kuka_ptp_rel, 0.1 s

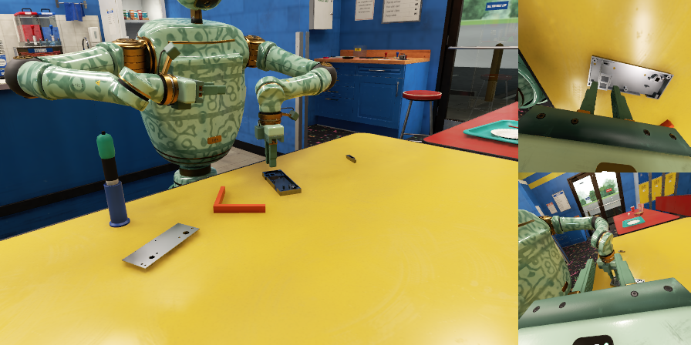R joints 90 72 -84 107 -28 68 -106, 454 -182 302, -6 99 -10, 100 6 -7, 36. L joints 86 18 -91 105 108 -107 7, 427 24 58, 0 0 -100, 91 -41 0, 25. Torso joints 250. Base. Camera 1205 -682 411, -72 61 -35, 65 76 -3

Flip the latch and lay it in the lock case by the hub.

L: PTP_REL {A1 0.23, A2 1.03, A3 -0.04, A4 0.62, A5 0.13, A6 0.19, A7 1.02}
